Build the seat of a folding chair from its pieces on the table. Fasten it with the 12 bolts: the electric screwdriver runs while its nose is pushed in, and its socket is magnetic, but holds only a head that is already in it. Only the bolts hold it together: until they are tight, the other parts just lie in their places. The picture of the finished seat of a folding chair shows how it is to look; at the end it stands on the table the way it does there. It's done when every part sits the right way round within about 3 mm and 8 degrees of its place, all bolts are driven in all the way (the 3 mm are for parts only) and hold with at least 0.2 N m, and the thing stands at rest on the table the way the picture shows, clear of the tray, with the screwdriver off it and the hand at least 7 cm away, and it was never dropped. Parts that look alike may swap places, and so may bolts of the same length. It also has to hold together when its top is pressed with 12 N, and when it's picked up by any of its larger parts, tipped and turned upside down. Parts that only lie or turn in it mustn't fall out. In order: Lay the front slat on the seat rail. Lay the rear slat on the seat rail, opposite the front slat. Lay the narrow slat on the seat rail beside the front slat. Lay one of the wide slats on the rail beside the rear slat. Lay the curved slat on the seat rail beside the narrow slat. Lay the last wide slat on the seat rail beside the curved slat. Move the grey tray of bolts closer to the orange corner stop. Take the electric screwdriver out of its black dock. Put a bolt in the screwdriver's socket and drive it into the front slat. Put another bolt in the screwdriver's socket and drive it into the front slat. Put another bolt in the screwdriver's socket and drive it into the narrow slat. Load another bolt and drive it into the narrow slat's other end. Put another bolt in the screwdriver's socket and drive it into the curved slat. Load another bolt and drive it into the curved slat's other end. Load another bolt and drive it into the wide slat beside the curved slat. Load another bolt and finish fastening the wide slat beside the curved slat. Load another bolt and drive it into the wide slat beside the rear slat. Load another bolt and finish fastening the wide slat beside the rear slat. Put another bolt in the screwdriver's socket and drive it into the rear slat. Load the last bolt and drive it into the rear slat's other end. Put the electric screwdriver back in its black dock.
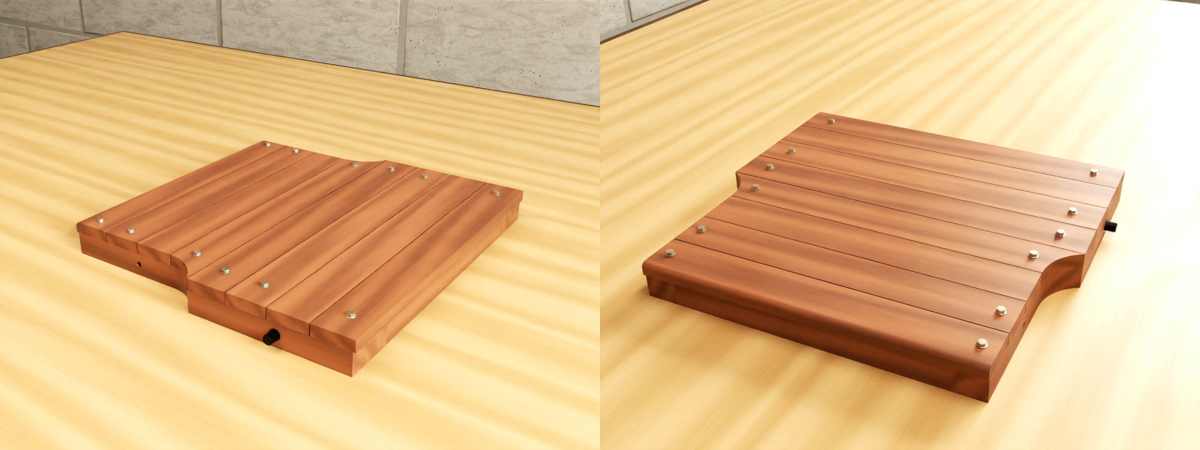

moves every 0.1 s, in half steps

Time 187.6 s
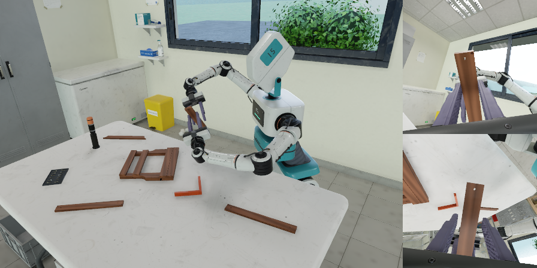C526 R487665616521559422594466500042e529615717 L479647600488461591594465497036e553665503

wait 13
L500500500500500500531
hold
hold
hold
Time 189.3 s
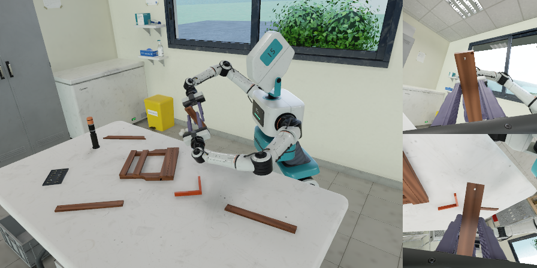C526 R487665616521559422594466500035e529615717 L479646600488461591594465497050e553665503

hold
hold
hold
L501506488
L504512470
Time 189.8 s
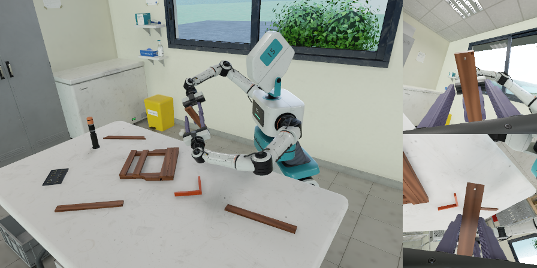C526 R487665616521559422594466500035e529615717 L479647599488461591594465497067e553665502

L509522446
L510532424
L508532426
L507524446
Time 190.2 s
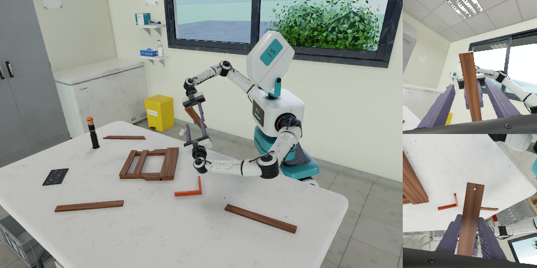C526 R487665616521559422594466500035e529615717 L481653585488460591594465497067e559667499

L503512474
L500504492
hold
L500500500
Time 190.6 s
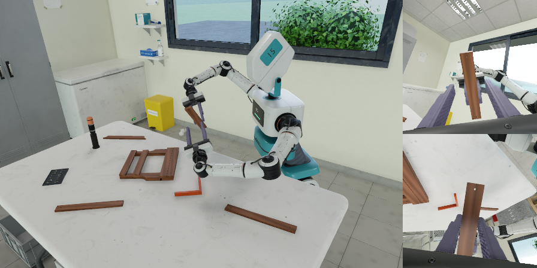C526 R487665616521559422594466500035e529615717 L481654581488460591594465497067e560668498

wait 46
B500500501
R500500496 L502500498 B500500504
R500500492500498500500 L502500492500498500500 B500500509
R501500486500496500500e489506489 L505500484500496500500 B500500514
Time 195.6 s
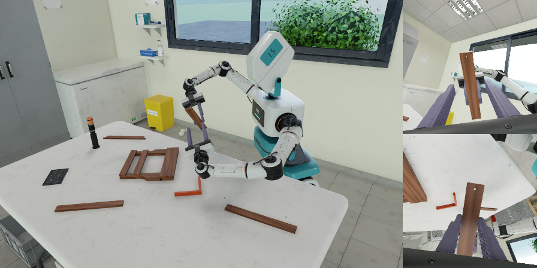C526 R487665613523559423594466502035e527615715 L483654578486461591594465500067e562668497

R503500482500496500500e484514493 L507500482500496500500 B500500519
R503500482500496500500e482520495 L509500482500496500500 B500500524
R501498482500496500500e482524495 L509500482502496500500 B500500528
R503500482500496500500e482526495 L507500480500496500500 B500500532
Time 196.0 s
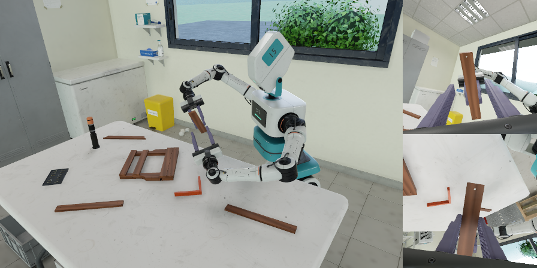C526 R489665600532559426593466512035e518618708 L489654565476460588593465510067e575667492

R503500484500496500500e482528495 L509502484500496500500 B500500537
R505500484500496500500e482530495 L509500484500496500500 B500500542
R505500484500496500500e482534495 L509500484500496500500 B500500546
R505500484e482538495 L511500485500496500500 B500500549
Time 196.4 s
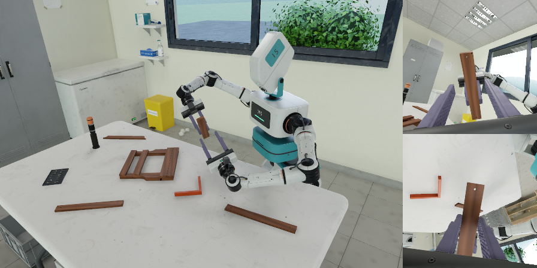C526 R495665582543560433590465527035e504625695 L500654547461460583590465525067e596667489

R505500486498498500500e480544495 L511500487 B500500553
R507498488498498500500 L511500487500498500500 B500500557
R508500494498498500500 L511500487500496500500 B500500561
R512500497 L511500489500496502500 B500500564
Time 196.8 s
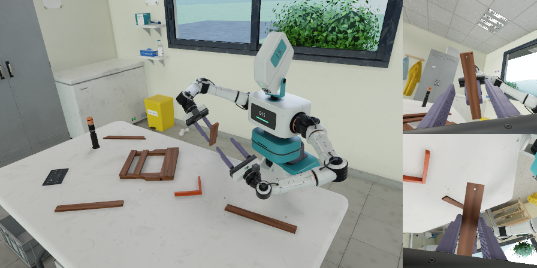C526 R506665561556559442583466544035e492630675 L518655527445460574583465543067e623666489

R510500497498498500500 L511500491 B500500567
R508498496 L510500493500498500500 B500500570
R508500498498498500500 L510498493500496500500 B500500573
R510500499 L510498495 B500500575
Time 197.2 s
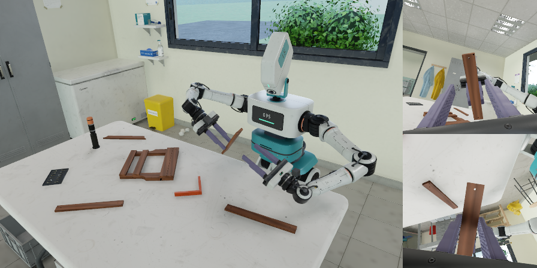C526 R524665541568559455570466562035e484630649 L544654509429460559571465562067e655666497

R508500498498500500500 L510500495500498500500 B500500577
R506500500498500500500 L508500496500498500500 B500500580
R506500502 L508500496 B500500582
R506498502498500500500 L508500496500498500500 B500500583
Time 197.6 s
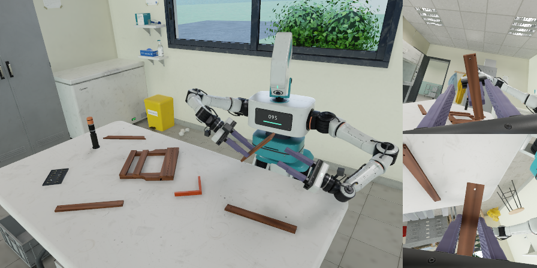C526 R548665524577558473553467578035e481630620 L576655497417460539553465578067e686666514

R504498500 L508500498 B500500584
R502498500 L506500500 B500500585
R502500500 L504500500 B500500585
R502500500 B500500586
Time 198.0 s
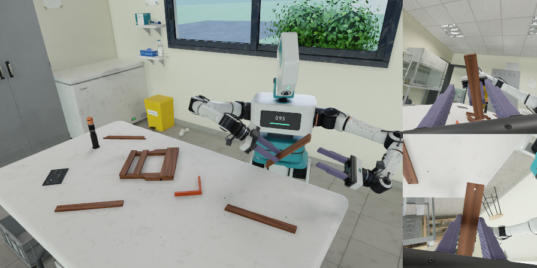C526 R577665513581558493531467589035e487630589 L611655494409460515530465589067e713665539

R502500502 L502500500 B500500586
R502500502498498498500 L504500500500498500500 B500500586
B500500586
R500500500500500500500 B500500586
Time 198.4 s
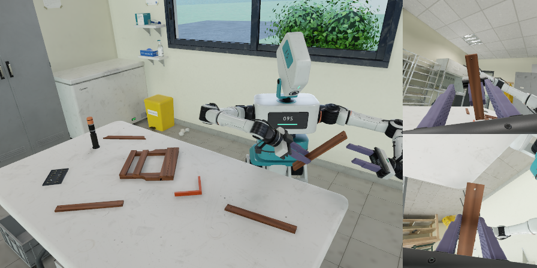C526 R607665510580557515505467594035e500630559 L645655500409460490505465594067e732665571

L498500500 B500500585
R498498498 L496500500500502500500 B500500583
R496498498500502500500 L494500498 B500500581
R496500498 L494498498 B500500580
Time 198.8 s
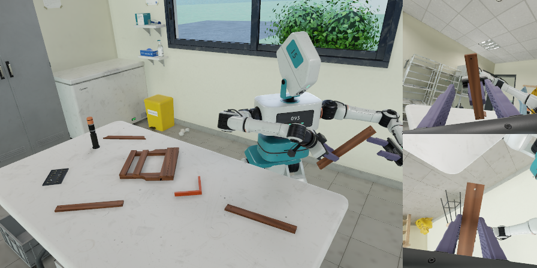C526 R635665514574558534482467593035e520630535 L674655514414461468482465592067e741665604

R498500496 L494498498500502500500 B500500578
R498500496 L494500496 B500500576
R498500496 L492500494 B500500574
R496500496500502500500 L492500494500502500500 B500500571
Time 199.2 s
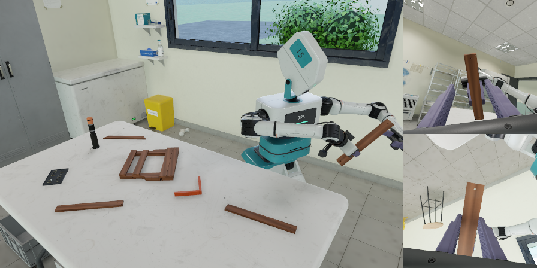C526 R660665523564558550462467586035e544630517 L697654532423461450462465586067e742666635

R496498494500502502500 L492500494e501496486 B500500568
R496498492 L492500494500504500500 B500500565
R498500492 L490498491 B500500562
R498498492502502500500 L491500489500502500500 B500500558
